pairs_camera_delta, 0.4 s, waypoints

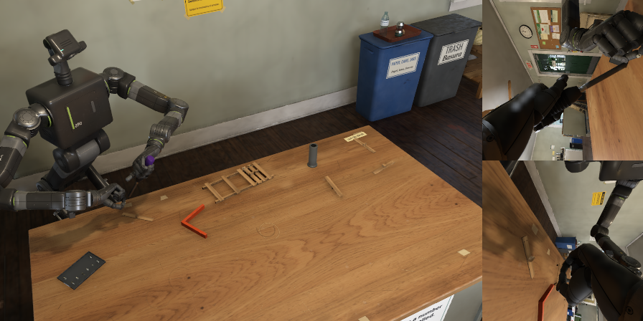R -455 172 1696, 76 46 45, -5 -66 75, 0, tips 17 40 106, 19 52 108, 7 45 63, -10 43 56, -22 42 50. L -341 80 1570, 33 90 -30, 76 -7 64, 0, tips 64 -97 79, 21 -33 80, 5 -28 68, -11 -27 63, -29 -45 75. Base. Camera 2001, -5 -80 -59

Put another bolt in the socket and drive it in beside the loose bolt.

R: position x=+3 y=-4 z=+2 rotation rx=-0.3 ry=+0.5 rz=-1.5 thumb thumb_x=+2 thumb_y=+15 thumb_z=-10 index index_x=+4 index_y=-15 index_z=-12 middle middle_x=+0 middle_y=+0 middle_z=+0 ring ring_x=+0 ring_y=+0 ring_z=+0 little little_x=+0 little_y=+0 little_z=+1 | L: position x=-9 y=+11 z=+8 rotation rx=-0.6 ry=-0.3 rz=-0.4 thumb thumb_x=+0 thumb_y=+1 thumb_z=+1 index index_x=+0 index_y=-1 index_z=-3 middle middle_x=+0 middle_y=-1 middle_z=-3 ring ring_x=+0 ring_y=-1 ring_z=-3 little little_x=+0 little_y=+0 little_z=-1 | base forward=+0 left=+0 turn_left=+0.0
